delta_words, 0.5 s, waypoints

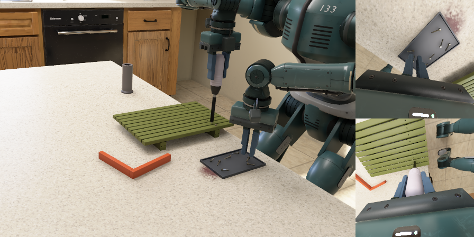R 135 302 1048, 0 100 -1, 84 0 55, 33. L 217 450 870, 0 100 1, -90 0 43, 10. Base. Camera 490, 3 39 92, 100 -7 0

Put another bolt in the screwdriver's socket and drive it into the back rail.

R down 5 tipaway 0 close 33 L right 0 tipaway 0
